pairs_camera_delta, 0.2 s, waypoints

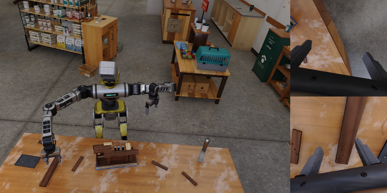R -628 449 1446, -7 81 59, -96 11 -27, 68. L 51 103 1652, -7 81 59, 62 -43 66, 110. Base. Camera 1346, 8 -81 -58

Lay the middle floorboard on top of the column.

R: position x=-21 y=+22 z=-11 rotation rx=-0.9 ry=+10.6 rz=+8.3 | L: position x=+0 y=+0 z=+0 | base forward=+0 left=+0 turn_left=+0.0
